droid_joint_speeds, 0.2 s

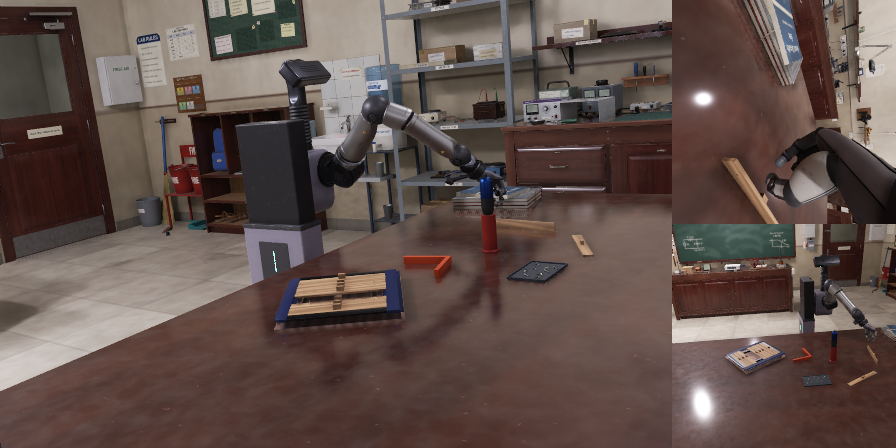R joints 21 143 104 104 2 -10 -84, 221 -632 76, -9 -41 -91, 98 -22 0, 4, tips 13 27 102, 14 51 103, 5 37 60, -8 34 53. Torso joints 601. Base. Camera -1837 -1605 526, 77 61 -20, 60 -79 -11

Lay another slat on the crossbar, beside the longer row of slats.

[-0.22, -0.66, 0.19, -1.15, -0.01, -0.64, 0.13, 1.00, 0.009, 0.067, -0.036, 0.011, -0.064, -0.037, 0.000, 0.000, -0.012, 0.000, 0.000, 0.000, 0.000, 0.000, 0.000, 0.00]
